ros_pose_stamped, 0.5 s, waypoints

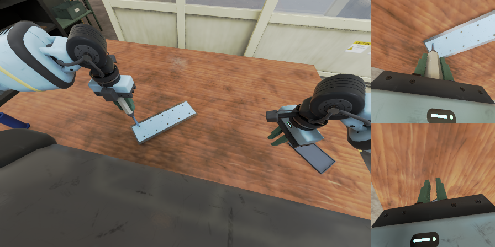R 433 -244 872, 0 0 -100, 93 37 -1, 15. L 427 291 912, 0 -1 -100, 17 -99 1, 30. Base. Camera 191 15 1267, 51 12 -85, 22 -97 0
right_pose: {position: {x: 0.4327, y: -0.2442, z: 0.8720}, orientation: {x: -0.561, y: -0.827, z: 0.002, w: 0.001}}
right_gripper: {position: 0.0150}
left_pose: {position: {x: 0.4273, y: 0.2912, z: 0.9123}, orientation: {x: 0.996, y: 0.085, z: 0.000, w: 0.003}}
left_gripper: {position: 0.0296}
base: {forward: 0.0000, left: 0.0000, turn_left: 0.000}

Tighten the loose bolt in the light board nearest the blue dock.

right_pose: {position: {x: 0.4326, y: -0.2443, z: 0.8720}, orientation: {x: -0.561, y: -0.827, z: 0.002, w: 0.001}}
left_pose: {position: {x: 0.4284, y: 0.2914, z: 0.9053}, orientation: {x: 0.996, y: 0.085, z: 0.000, w: 0.003}}
left_gripper: {position: 0.0145}
base: {forward: 0.0001, left: 0.0001, turn_left: 0.000}
